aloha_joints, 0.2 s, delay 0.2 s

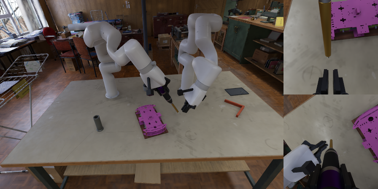R joints 12 18 25 90 21 62 47, 519 76 311, -7 49 -87, -36 -82 -43, 31. L joints 72 -6 -66 135 32 45 -98, 494 213 163, 7 -47 -88, -99 -16 0, 7. Camera 1165 10 724, -83 -6 -55, -2 100 -8
[1.252, -0.097, -1.154, 2.359, 0.565, 0.780, -1.717, 0.08, 0.205, 0.307, 0.437, 1.570, 0.375, 1.087, 0.822, 0.35]

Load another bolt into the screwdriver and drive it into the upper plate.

[1.355, -0.312, -1.130, 2.577, 0.745, 0.485, -1.993, 0.00, 0.375, 0.419, 0.379, 1.372, 0.050, 1.255, 1.055, 0.00]
